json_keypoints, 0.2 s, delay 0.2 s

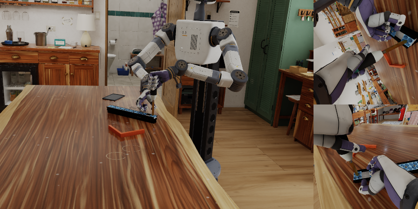R 612 121 55, 12 70 -71, 98 -18 -1, 21, tips 17 22 106, 17 72 107, 6 43 74, -10 40 66, -21 39 60. L 668 173 190, 85 34 -41, -32 94 11, 0, tips 66 -96 78, 21 -32 80, 6 -27 64, -11 -25 55, -27 -28 48. Base. Camera 1831 1252 574, -72 -64 -28, -67 74 5
{"right": {"points": [597.5, 37.6, 139.3, 591.8, 125.1, 54.8, 632.4, 117.7, 54.5], "thumb": [16.6, 21.5, 106.4], "index": [16.6, 72.1, 107.4], "middle": [5.8, 43.4, 73.8], "ring": [-10.0, 40.1, 66.0], "little": [-20.9, 38.9, 59.7]}, "left": {"points": [566.5, 132.5, 238.7, 665.1, 182.4, 190.9, 671.5, 163.6, 188.7], "thumb": [66.3, -95.8, 77.7], "index": [20.8, -32.0, 79.9], "middle": [5.5, -26.6, 64.4], "ring": [-11.4, -24.6, 55.1], "little": [-26.8, -27.6, 48.3]}, "base": [0.0, 0.0, 0.000]}

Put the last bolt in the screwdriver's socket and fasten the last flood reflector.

{"right": {"points": [597.3, 37.5, 139.6, 591.3, 125.1, 55.1, 632.3, 117.6, 54.8], "thumb": [17.0, 22.1, 106.7], "index": [16.8, 72.1, 107.3], "middle": [5.8, 43.4, 73.9], "ring": [-10.0, 40.3, 65.9], "little": [-20.7, 38.8, 59.6]}, "left": {"points": [564.7, 130.2, 239.5, 663.4, 180.2, 192.0, 669.8, 161.4, 189.8], "thumb": [64.5, -95.2, 80.0], "index": [21.0, -31.2, 74.6], "middle": [5.2, -30.1, 60.9], "ring": [-11.6, -27.2, 51.6], "little": [-27.2, -27.6, 47.9]}}
